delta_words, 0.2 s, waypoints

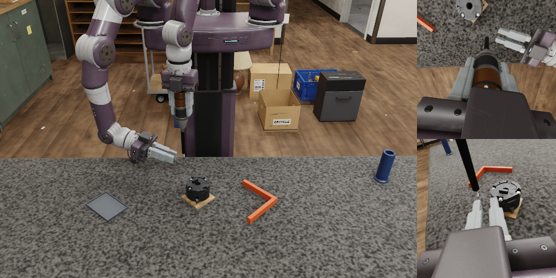R -120 637 922, 92 23 -31, -31 -1 -95, 13. L -80 471 924, 0 100 0, -97 0 25, 37. Base. Camera 748, 0 53 85, 100 0 0

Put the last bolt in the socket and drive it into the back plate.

R left 22 up 3 near 22 tipaway 1 cw 7 tipleft 3 open 23 L right 11 down 2 near 14 tipaway 0 close 10 B500500500
